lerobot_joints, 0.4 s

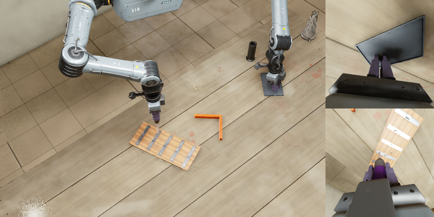R joints 90 24 -115 108 -66 -8 93, 400 -100 174, 0 1 -100, 98 -18 0, 34. L joints 29 76 -75 92 -36 -22 134, 337 533 18, 16 13 -98, -62 78 0, 10. Torso joints 670. Base. Camera 1356 -250 1563, -57 11 -81, 28 96 -7
{"right_j1.pos": 89.5, "right_j2.pos": 24.2, "right_j3.pos": -114.7, "right_j4.pos": 108.3, "right_j5.pos": -65.8, "right_j6.pos": -8.2, "right_j7.pos": 92.6, "right_grip.pos": 36, "left_j1.pos": 28.6, "left_j2.pos": 76.4, "left_j3.pos": -75.1, "left_j4.pos": 91.8, "left_j5.pos": -35.8, "left_j6.pos": -21.7, "left_j7.pos": 133.9, "left_grip.pos": 11, "t1.pos": 669.9, "forward.pos": 0.0, "left.pos": 0.0, "turn_left.pos": 0.0}

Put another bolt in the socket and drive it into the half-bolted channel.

{"right_j1.pos": 89.5, "right_j2.pos": 24.2, "right_j3.pos": -114.7, "right_j4.pos": 108.3, "right_j5.pos": -65.9, "right_j6.pos": -8.1, "right_j7.pos": 92.6, "right_grip.pos": 0, "left_j1.pos": 28.6, "left_j2.pos": 76.3, "left_j3.pos": -75.1, "left_j4.pos": 91.7, "left_j5.pos": -35.8, "left_j6.pos": -21.7, "left_j7.pos": 133.8, "left_grip.pos": 0, "t1.pos": 669.7, "forward.pos": 0.1, "left.pos": 0.0, "turn_left.pos": 0.0}
